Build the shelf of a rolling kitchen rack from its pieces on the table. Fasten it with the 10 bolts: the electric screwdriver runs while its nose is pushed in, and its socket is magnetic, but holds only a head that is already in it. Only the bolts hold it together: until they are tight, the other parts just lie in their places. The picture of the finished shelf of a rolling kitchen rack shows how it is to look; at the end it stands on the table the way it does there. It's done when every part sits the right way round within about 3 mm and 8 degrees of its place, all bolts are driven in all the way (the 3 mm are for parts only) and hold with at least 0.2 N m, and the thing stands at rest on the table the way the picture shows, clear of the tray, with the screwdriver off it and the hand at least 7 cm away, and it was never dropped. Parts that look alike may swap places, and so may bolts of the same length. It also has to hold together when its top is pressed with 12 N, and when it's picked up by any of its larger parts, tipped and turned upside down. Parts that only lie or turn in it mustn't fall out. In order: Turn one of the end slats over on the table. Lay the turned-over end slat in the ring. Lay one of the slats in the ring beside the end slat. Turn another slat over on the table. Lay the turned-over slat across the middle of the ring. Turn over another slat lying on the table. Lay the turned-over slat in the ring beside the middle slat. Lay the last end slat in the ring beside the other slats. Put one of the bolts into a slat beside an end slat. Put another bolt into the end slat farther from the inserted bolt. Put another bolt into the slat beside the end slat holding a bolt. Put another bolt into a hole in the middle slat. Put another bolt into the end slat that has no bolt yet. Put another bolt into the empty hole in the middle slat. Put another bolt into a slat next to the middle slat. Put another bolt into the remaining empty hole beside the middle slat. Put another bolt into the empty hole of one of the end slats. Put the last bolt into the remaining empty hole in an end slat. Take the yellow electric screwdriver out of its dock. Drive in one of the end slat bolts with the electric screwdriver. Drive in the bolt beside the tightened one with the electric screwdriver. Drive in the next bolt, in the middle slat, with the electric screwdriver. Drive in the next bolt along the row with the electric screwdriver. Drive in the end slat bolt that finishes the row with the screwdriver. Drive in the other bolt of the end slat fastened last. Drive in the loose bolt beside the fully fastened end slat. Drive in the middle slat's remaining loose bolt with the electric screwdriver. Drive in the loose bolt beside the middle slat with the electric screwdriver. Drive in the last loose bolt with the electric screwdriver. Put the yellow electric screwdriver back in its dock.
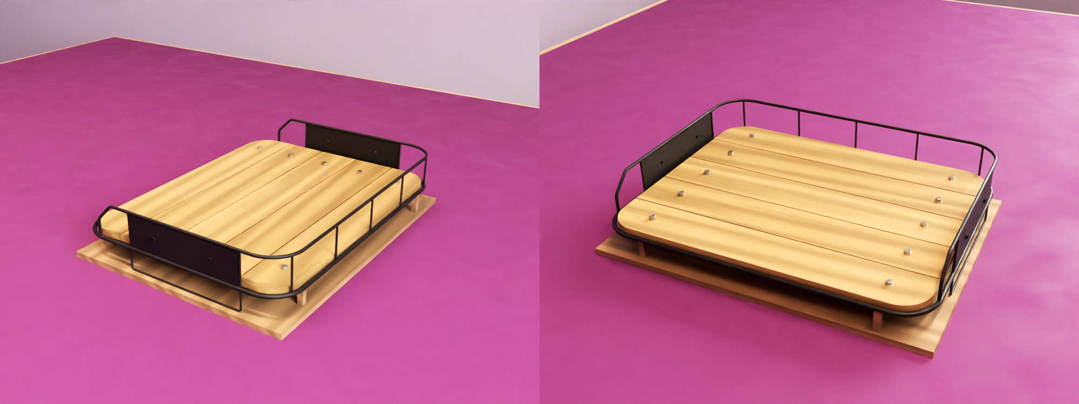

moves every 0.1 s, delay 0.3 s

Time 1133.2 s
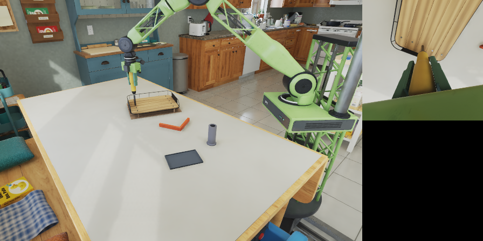C527 R428606577501600500583500444034e523480560

hold
hold
hold
hold
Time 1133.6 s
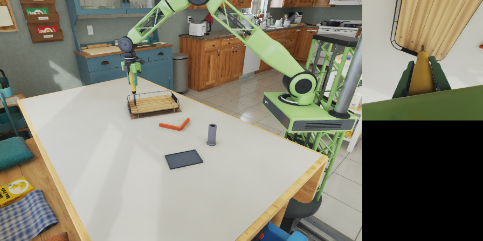C527 R428606577501600500583499444034e523480560

hold
R499507500
hold
R499506500
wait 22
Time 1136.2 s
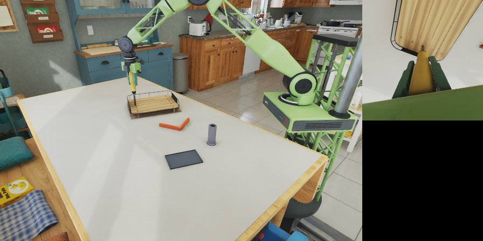C527 R428606577501600500583499444034e523480560

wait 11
R500504500
R500502500
R499497500
R499493500
R500491499
R501488497
R504489490
